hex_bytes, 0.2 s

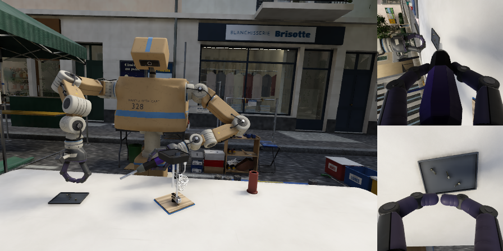R -429 350 707, 0 100 1, -99 0 12, 2, tips 0 -10 128, 0 8 127. L -157 304 840, -85 37 -38, 34 93 15, 27, tips 0 23 145, 0 -20 145. Base. Camera 409, 1 14 99, 100 -4 0

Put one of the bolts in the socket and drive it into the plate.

84C7EF8918038134EFEE68007DA82280084882C800800800800800800E6F800800800800800800800800800
